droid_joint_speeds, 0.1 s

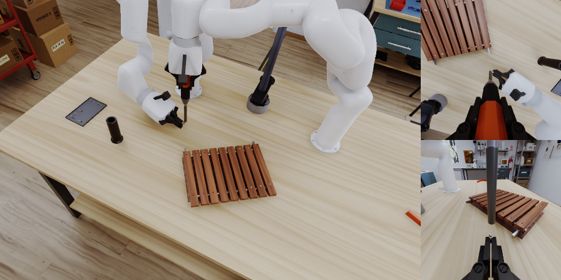R joints -29 14 1 156 65 78 -170, 324 -239 76, 10 95 -28, 99 -11 0, 2. L joints 48 26 21 72 -9 83 -88, 328 -204 298, 0 -1 -100, 40 -92 0, 31. Camera 958 134 887, -59 -21 -78, -42 90 8

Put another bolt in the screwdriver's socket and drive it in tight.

[0.03, 0.00, 0.03, 0.02, 0.06, -0.03, -0.01, 1.00, 0.00, 0.00, 0.00, 0.00, 0.00, 0.00, 0.00, 1.00]
